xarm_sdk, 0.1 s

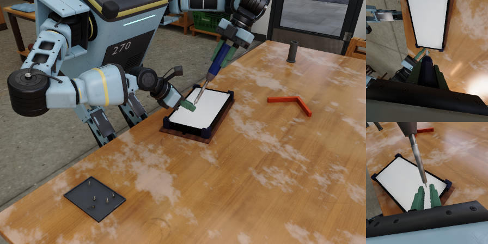R 473 -95 102, 38 66 -64, 87 -50 0, 15. L 523 -6 249, -26 -45 -85, 97 -7 -25, 30. Base. Camera 1008 -854 645, -50 67 -55, 80 60 0
right.set_servo_cartesian([472.7, -94.8, 102.4, 180.0, -50.0, 60.3])
right.set_gripper_position(113)
left.set_servo_cartesian([523.0, -6.2, 249.1, -163.5, 27.0, 93.6])
left.set_gripper_position(231)
base.move(0.0, 0.0, 0.0)

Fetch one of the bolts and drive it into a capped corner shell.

right.set_servo_cartesian([469.5, -98.1, 82.9, 180.0, -50.1, 60.3])
left.set_servo_cartesian([524.4, -9.6, 251.8, -164.7, 26.0, 92.8])
left.set_gripper_position(0)
base.move(0.0, 0.2, 0.0)
